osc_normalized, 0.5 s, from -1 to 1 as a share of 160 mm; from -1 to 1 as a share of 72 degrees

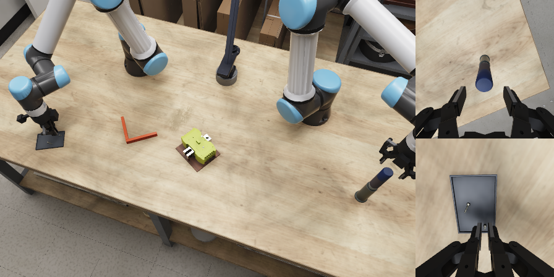R 544 -579 52, 0 -1 -100, -90 -45 0, 11. L 392 670 266, 0 0 -100, 50 87 0, 62. Camera 1011 281 1221, -47 -18 -86, -34 94 -1

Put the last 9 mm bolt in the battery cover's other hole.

[-0.005, 0.014, -0.138, 0.000, 0.000, 0.000, 0.76, 0.000, 0.000, 0.000, 0.000, 0.000, 0.000, -0.45]
